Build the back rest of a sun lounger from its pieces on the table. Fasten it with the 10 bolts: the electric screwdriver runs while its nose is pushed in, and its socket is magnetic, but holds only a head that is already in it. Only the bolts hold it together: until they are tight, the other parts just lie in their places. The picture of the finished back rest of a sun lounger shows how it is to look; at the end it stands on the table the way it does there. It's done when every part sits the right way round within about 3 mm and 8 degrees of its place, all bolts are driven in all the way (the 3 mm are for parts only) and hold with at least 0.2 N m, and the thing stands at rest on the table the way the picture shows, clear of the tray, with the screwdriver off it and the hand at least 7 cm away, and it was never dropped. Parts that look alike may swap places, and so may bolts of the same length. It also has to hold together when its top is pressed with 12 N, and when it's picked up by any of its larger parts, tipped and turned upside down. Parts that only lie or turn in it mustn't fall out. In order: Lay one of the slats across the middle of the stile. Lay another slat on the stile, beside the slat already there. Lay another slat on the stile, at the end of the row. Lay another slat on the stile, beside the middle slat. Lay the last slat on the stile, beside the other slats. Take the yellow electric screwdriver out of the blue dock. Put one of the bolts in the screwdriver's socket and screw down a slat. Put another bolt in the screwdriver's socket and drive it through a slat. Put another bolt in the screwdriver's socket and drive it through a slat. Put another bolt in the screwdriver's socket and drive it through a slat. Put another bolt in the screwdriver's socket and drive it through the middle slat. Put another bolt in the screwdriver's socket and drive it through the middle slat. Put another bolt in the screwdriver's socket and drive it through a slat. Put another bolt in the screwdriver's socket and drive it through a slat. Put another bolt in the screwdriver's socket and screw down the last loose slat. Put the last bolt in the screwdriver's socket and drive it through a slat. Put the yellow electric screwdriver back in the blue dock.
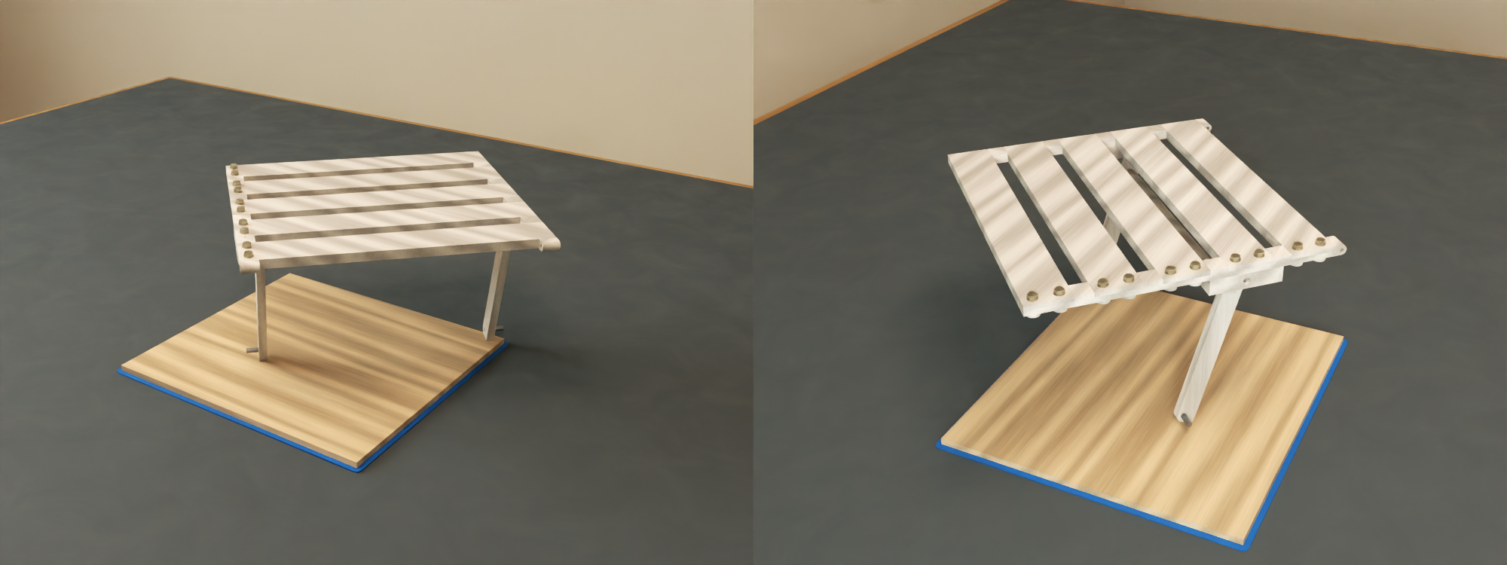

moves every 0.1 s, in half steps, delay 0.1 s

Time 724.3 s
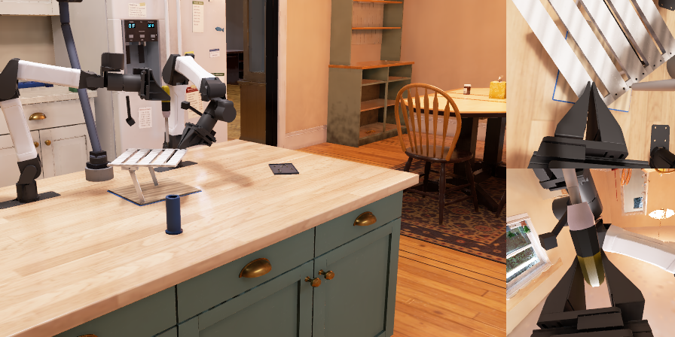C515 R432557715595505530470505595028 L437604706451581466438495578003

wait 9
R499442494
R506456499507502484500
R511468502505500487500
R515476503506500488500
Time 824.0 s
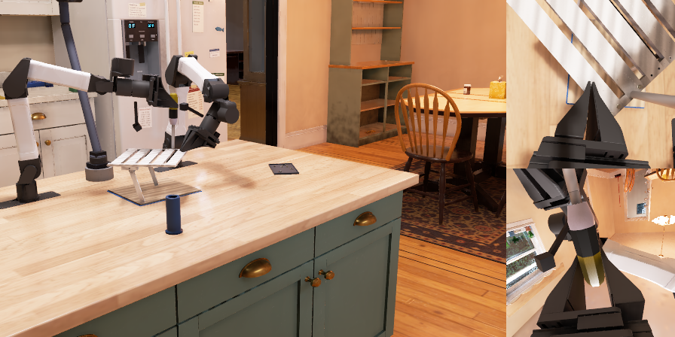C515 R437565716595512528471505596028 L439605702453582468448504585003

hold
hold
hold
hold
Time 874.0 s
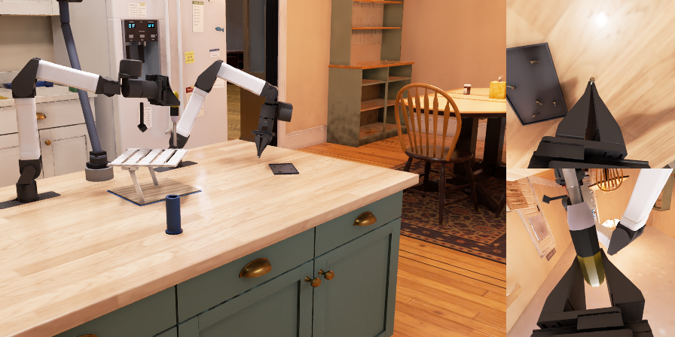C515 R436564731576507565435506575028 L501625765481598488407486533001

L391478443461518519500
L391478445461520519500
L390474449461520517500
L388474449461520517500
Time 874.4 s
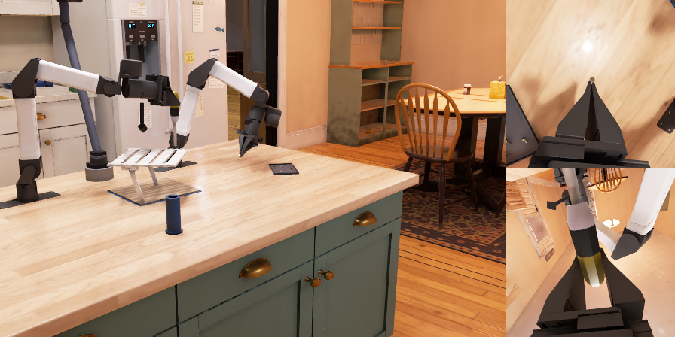C515 R436564731575507566434506575028 L484622755469590470412485545001

L390476447461518517500
L394478446461518517500
L394478448458518516500
L394480448458518516500
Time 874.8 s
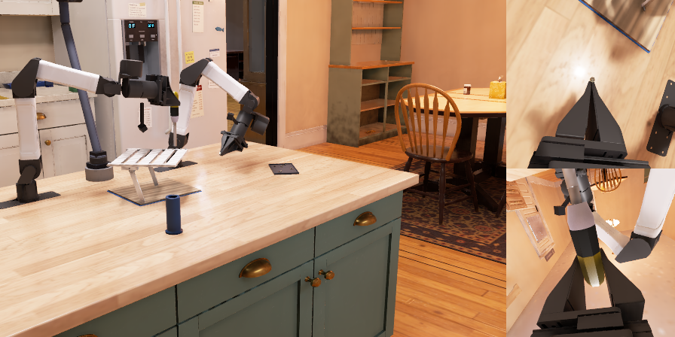C515 R436564731575507566434506575028 L466618746456578455419488558001

L394482446458520516500
L392480446461520517500
L390478447461520517500
L393478452461518517500
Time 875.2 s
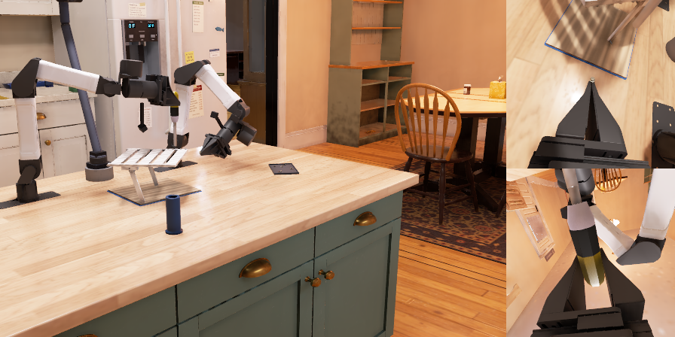C515 R436564731575507566434506575028 L446615736442558443428496569001

L402478456461518517500
L419480467468516513500
L438484479476512510500
L461490490
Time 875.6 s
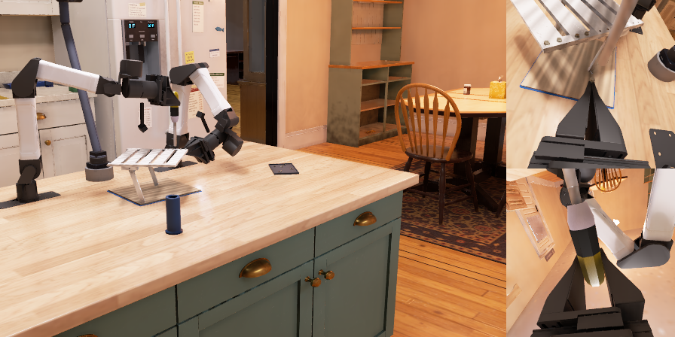C515 R436564731575507566434506575028 L433612730433543440434502575001

L479494497
L489496498494502499500
hold
L496496499
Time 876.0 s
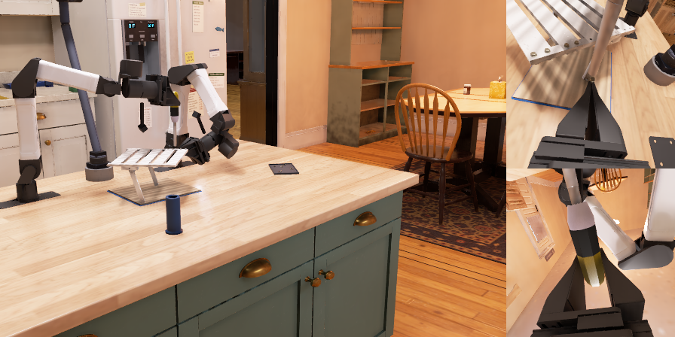C515 R436564731575507566434506575028 L429612729431539439435504576001

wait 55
L498496498
L501494496
R508446500 L503490493496500501500
R506448501 L504486491
R506448501504500481500 L504484491497500503500
R504452501 L505484493494500501500
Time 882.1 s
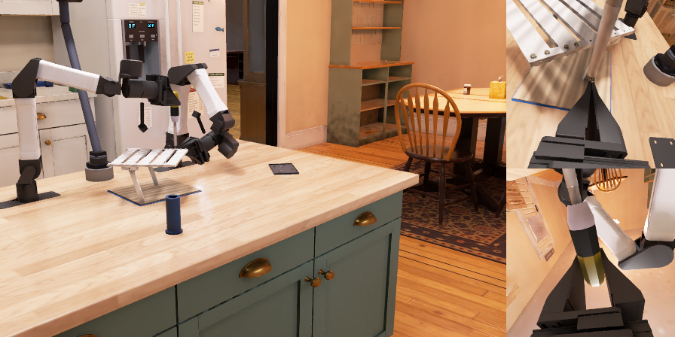C515 R436564731575507566434506575028 L429611729431539439436504576001

R506454501504500483500 L501482494
R506462501503500485500 L501482496496500499500
R504472501503498487500 L502482498
R508476498502498489500 L502482498496498501500
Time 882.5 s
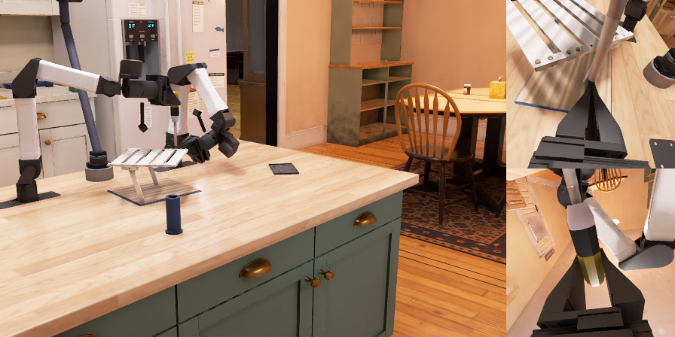C515 R436564731575507566434506575028 L430609728430538439436505576001

R508482500500494492500 L501482496497496503500
R506486501499492494500 L501484496
R504490501499492496500
R500486502501498496500
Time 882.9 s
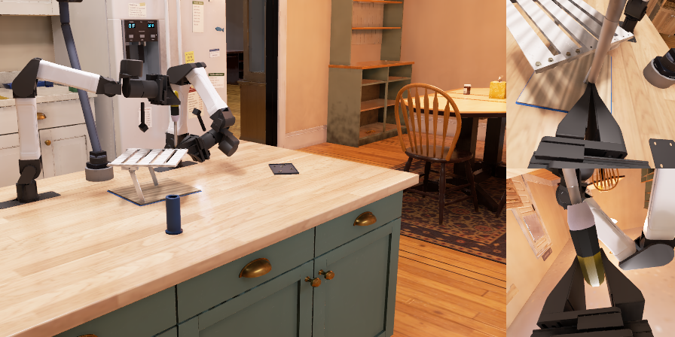C515 R436563731573506568431507572028 L430609728431538438435505576001

R497480503503502495500
R498480500503504495500
R498480498
hold
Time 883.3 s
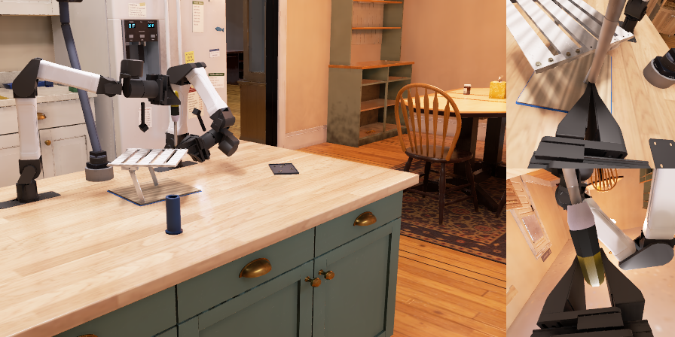C515 R436563732573506568432506573028 L430609728431538439435505576001

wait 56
L503486497
R498482500 L505488497
R498484498 L505490497499498504500
L508490498
R498486500 L510490498
R498486500501500496500 L510488498498496502500
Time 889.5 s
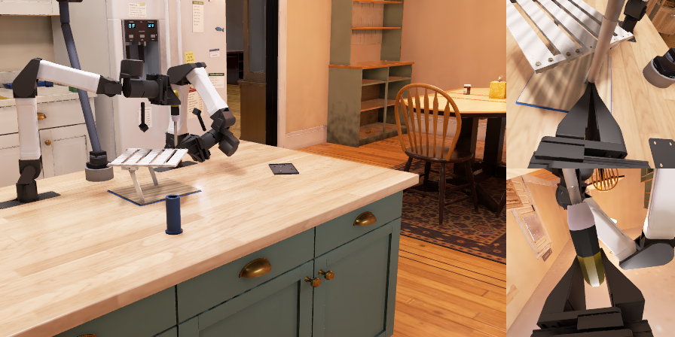C515 R436563731573506568432506573028 L430609728431538439435505576001

R498486500 L509488496
hold
R498484502
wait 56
R498484502501498496500
R500484500501496494500 L505486495
R502484502501494494500 L503484495497498503500
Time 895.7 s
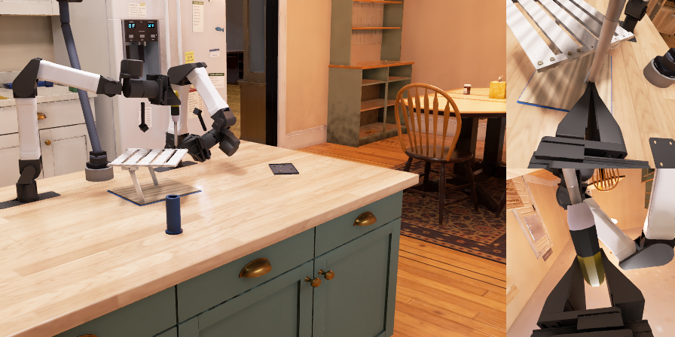C515 R437563731573506568432506573028 L431609728431538439435505576001

R501488504501492496500 L503482493
R503490503502490498500 L505482493494498501500
R503492503500490498500 L505482493
R503494505500490500500 L505482493
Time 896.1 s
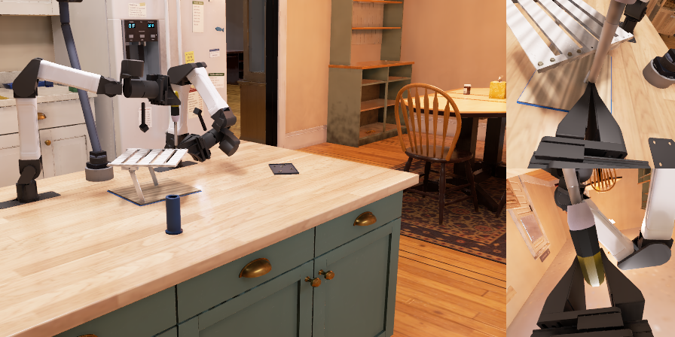C515 R437563731571506570430507571028 L431608728431538439436505576001

R503496505
hold
hold
hold
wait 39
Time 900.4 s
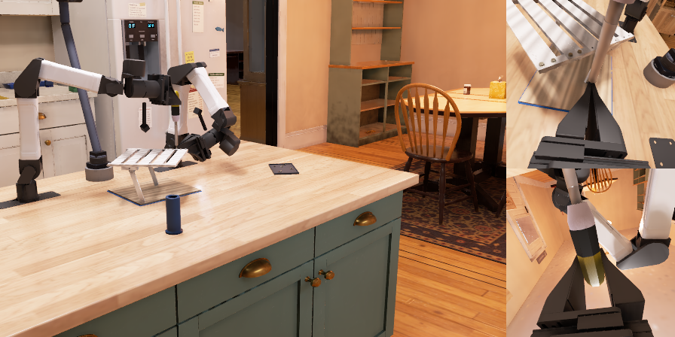C515 R437563731570507572428507569028 L431608728431538439436505576001

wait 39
R501496504 L503484493495496503515
R501494504502498498500 L503484493497496503511
R502486502501498496500 L503488495
R504474499502498491500 L506496501500498500500
R502458502503498487500 L509498504500500500500
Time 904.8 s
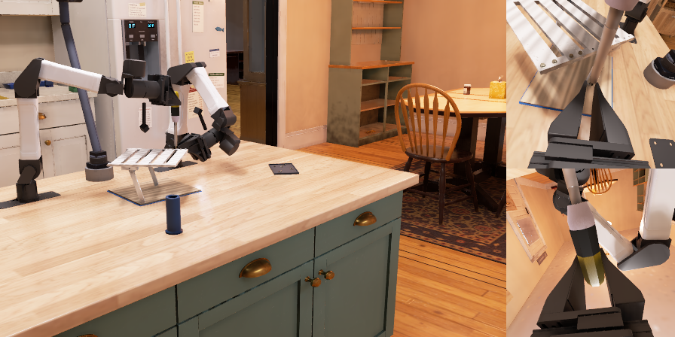C515 R437564731570507571428506569028 L431608728431538438435505576012

R500438502504500483500 L515496511502502498500
R492426502504502483500 L519488510506506492500
R480422502507508484500 L515472501515512484500
R462418502509516486500 L508458482522516472500
